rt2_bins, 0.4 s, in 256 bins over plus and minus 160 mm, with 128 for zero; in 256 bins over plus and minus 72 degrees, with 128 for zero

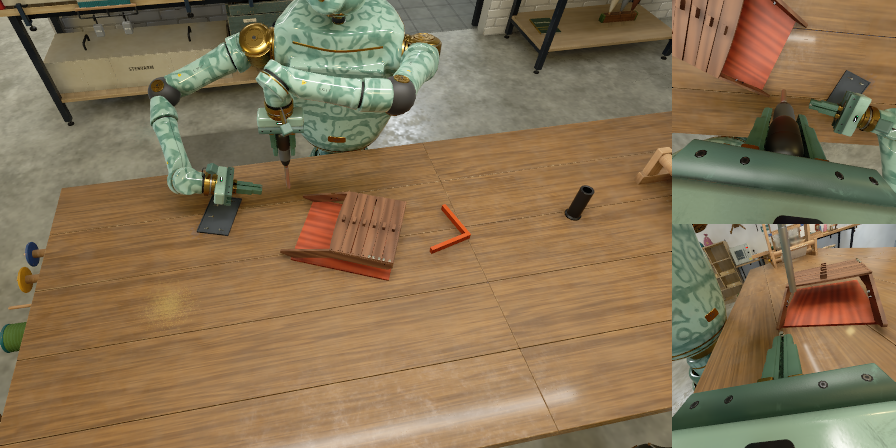R 441 -204 84, -17 96 -23, 99 17 -2, 2. L 456 -109 256, -1 0 -100, 14 -99 0, 34. Base. Camera 1370 120 1068, -64 -6 -77, -10 99 0

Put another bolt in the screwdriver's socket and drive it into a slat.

0 121 161 124 140 128 128 244 103 97 120 128 128 131 255 128 128 128
